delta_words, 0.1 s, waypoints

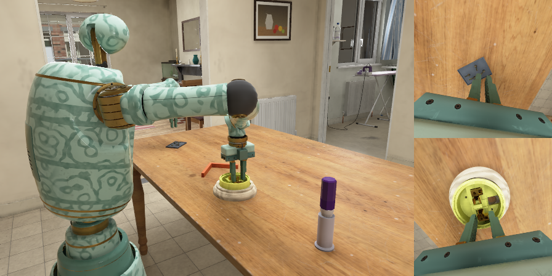R 97 420 1007, 1 100 -1, 93 0 36, 27. L -195 356 1615, 0 100 0, -89 0 -46, 11. Base. Camera 486, -1 26 97, 100 4 0

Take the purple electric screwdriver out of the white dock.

R right 15 up 40 near 24 cw 1 L right 3 down 11 away 18 ccw 29 B500500500
